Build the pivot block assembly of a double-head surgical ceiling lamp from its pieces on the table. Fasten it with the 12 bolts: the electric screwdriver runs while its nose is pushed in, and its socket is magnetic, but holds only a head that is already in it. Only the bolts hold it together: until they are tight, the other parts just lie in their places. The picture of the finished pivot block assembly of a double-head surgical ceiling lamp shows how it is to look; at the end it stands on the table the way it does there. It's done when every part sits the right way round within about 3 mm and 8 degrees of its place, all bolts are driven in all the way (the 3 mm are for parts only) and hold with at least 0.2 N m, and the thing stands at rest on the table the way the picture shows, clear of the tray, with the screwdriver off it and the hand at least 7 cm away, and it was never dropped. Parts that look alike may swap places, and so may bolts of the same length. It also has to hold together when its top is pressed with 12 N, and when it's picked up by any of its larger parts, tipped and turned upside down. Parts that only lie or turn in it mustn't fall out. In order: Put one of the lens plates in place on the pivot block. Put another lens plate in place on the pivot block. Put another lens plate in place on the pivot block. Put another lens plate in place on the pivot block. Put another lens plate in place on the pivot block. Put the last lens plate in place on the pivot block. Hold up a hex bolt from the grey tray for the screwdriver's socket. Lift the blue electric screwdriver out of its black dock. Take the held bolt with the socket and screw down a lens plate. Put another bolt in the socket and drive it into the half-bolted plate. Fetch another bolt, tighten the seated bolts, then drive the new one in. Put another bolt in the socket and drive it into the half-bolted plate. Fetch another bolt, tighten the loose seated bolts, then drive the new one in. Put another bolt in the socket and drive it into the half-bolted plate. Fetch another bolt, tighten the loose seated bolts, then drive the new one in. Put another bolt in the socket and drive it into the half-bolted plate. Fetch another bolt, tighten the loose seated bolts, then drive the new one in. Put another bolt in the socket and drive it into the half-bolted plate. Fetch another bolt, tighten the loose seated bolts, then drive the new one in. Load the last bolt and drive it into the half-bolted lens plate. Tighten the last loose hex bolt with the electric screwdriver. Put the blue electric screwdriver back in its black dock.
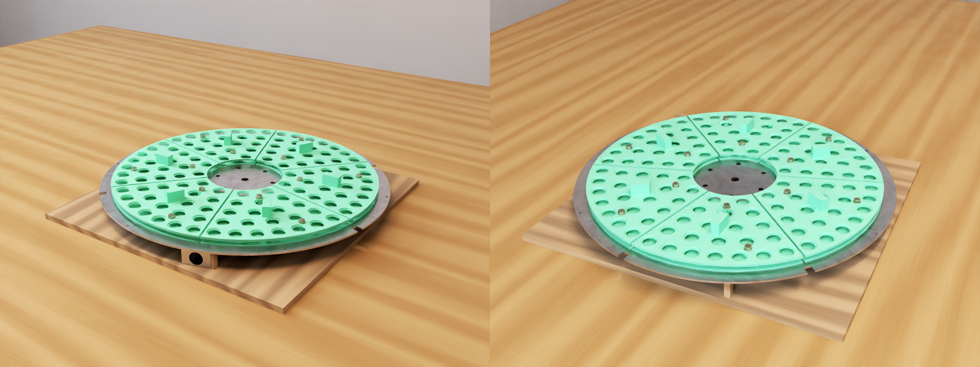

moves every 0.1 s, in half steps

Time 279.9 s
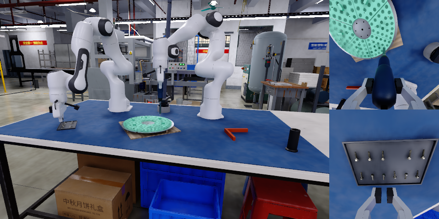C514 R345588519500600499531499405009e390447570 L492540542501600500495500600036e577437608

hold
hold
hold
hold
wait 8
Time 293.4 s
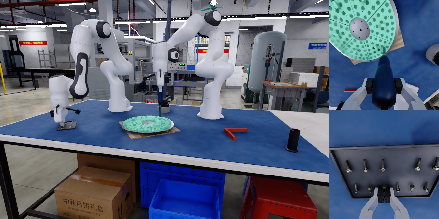C514 R346595520500600499531500405002e388451566 L492545542501600500495500600036e574436605

hold
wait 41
R500494502
R500478502 L500502500
R506464499500500498500
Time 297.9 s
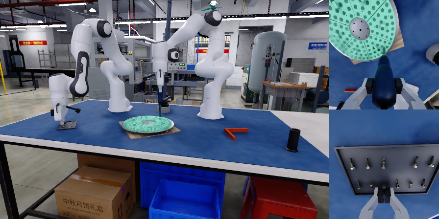C514 R346593520500600499531499405002e389449567 L492545542501600500495500600036e574436604

R517460496504500491500
R535462493506500482500
R555464489510500473500
R567468488512502466500
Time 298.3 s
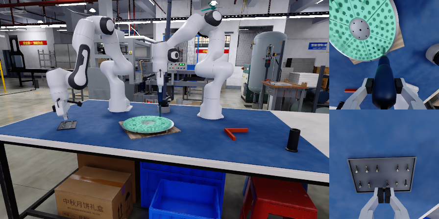C514 R355584518515599504530500405002e391444573 L492545542501600500495500600036e574436604

R572474484513502462500
R572480483513502462500
R572484483511502462500
R572486483511502460500
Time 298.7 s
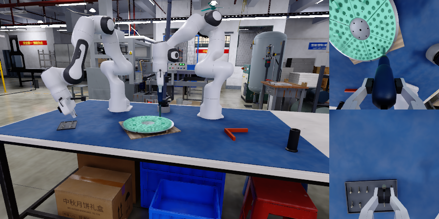C514 R370579514540591512529500404002e391444574 L492545542501600500495500600036e574436604

R572488483513502460500
R572488483513502460500
R572488483511502460500
R572488483511502460500
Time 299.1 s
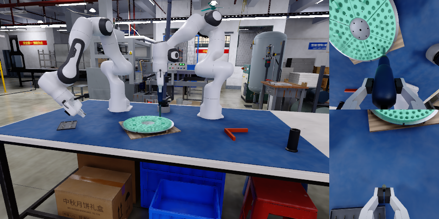C514 R386577510564575518528500404002e390447570 L492545542501600500495500600036e574436604

R572486483511502462500
R571486481511502462500
R571486481511502460500
R569486481513502460500
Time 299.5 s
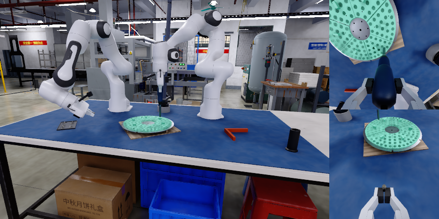C514 R401574506582553523527500404002e387452564 L492545542501600500495500600036e574436604

R569484481511502460500
R566486484511502462500
R560488485510504467500
R553490491509504471500
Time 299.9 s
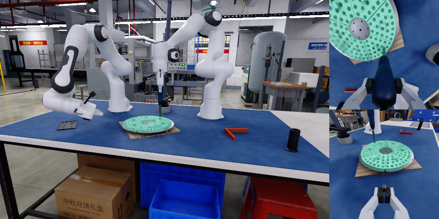C514 R415571502592529525526500403002e385459558 L492545542501600500495500600036e574436604

R547492499506502476500
R536496506504500483500e503514487
R524498506502500489500
R514498505502502493500
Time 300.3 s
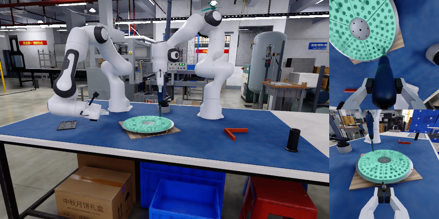C514 R422570503595518525526500403002e385462556 L492545542501600500495500600036e574436604

hold
R500500500500500500500
hold
hold
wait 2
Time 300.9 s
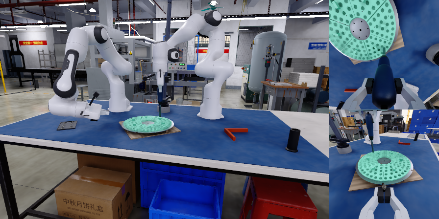C514 R422570503595517525526500403002e384462556 L492545542501600500495500600036e574436604

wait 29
L500504500
hold
L500506500
hold
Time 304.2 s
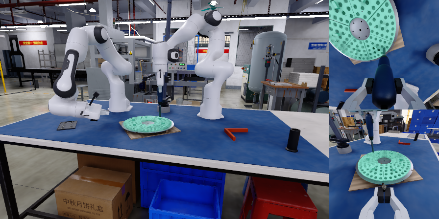C514 R422570503595517525526500403002e384462556 L492546542501600500495500600036e574436604

L500506500
L502508501
hold
hold
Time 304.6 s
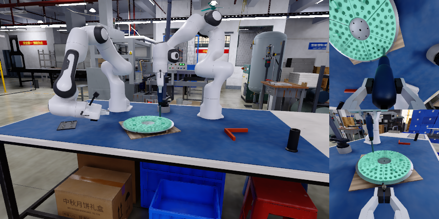C514 R422570503595517525526500403002e384462556 L492546542501600499495501600036e574436604

L500506500
hold
hold
hold
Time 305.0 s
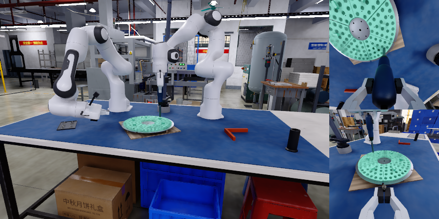C514 R422570503595517525526500403002e384462556 L492546542501600500495501600036e574436604

hold
hold
hold
L502506500
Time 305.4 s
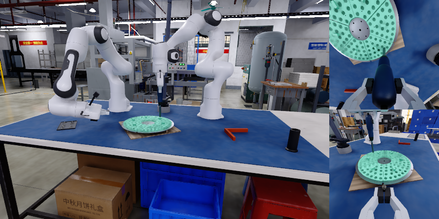C514 R422570503595517525526500403002e384462556 L492546542501600500495501600036e574436604

hold
hold
hold
hold
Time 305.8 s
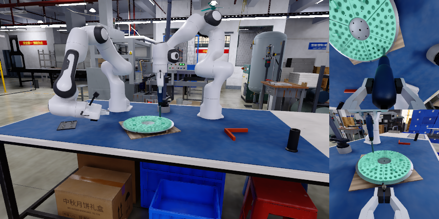C514 R422570503595517525526500403002e384462556 L492546542501600500495500600036e574435604

L500506500
hold
hold
hold
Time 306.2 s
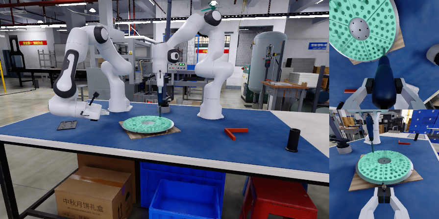C514 R422570503595517525526500403002e384462556 L492546542501600500495500600036e574435603

hold
hold
hold
hold
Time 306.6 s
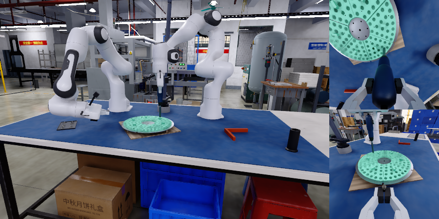C514 R422570503595517525526500403002e384462556 L492547542501600500495500600036e574435603

hold
hold
hold
hold
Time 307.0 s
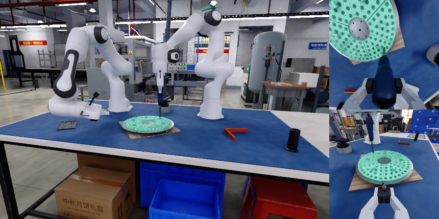C514 R422570503595517525526500403002e384462556 L492547542501600500495500600036e574435603

hold
hold
hold
hold
